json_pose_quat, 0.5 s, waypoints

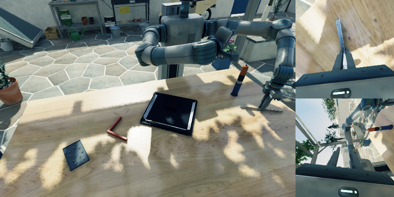R 619 -32 485, -56 83 -7, -18 -21 -96, 39. L 680 315 21, -1 0 -100, 90 -44 -1, 13. Base. Camera 1225 -558 743, -75 17 -64, 24 97 -3
{"right": {"position": [0.619, -0.032, 0.485], "rotation": [0.619, -0.722, -0.117, 0.286], "gripper": 0.039}, "left": {"position": [0.680, 0.315, 0.021], "rotation": [0.003, -0.849, -0.528, 0.003], "gripper": 0.013}, "base": [0.000, 0.000, 0.000]}

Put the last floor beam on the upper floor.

{"left": {"position": [0.681, 0.314, 0.016], "rotation": [-0.001, -0.849, -0.528, 0.000], "gripper": 0.000}}
